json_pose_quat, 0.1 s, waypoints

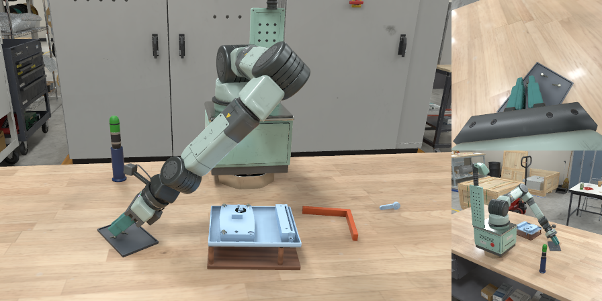R 346 -378 35, -16 -72 -67, -98 21 0, 12. Camera 1257 -218 573, -93 11 -35, 11 99 1
{"arm": {"position": [0.346, -0.378, 0.035], "rotation": [0.317, 0.575, -0.711, 0.254], "gripper": 0.012}}

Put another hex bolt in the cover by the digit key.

{"arm": {"position": [0.346, -0.379, 0.029], "rotation": [0.316, 0.572, -0.715, 0.251], "gripper": 0.010}}
